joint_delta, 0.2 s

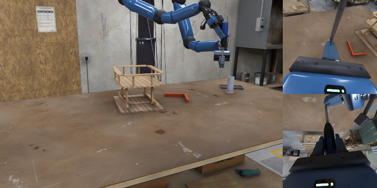R joints -36 60 47 -2 -69 3, 722 239 361, 52 34 -78, -54 84 0, 36. L joints 16 19 78 51 -55 121, 711 247 195, 77 -44 -46, -50 -87 0, 2. Torso joints 724. Base. Camera 1982 -561 406, -94 23 -26, 24 97 0

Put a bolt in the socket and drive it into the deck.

R499500501497496500464 L500498503499501502508 B500500500
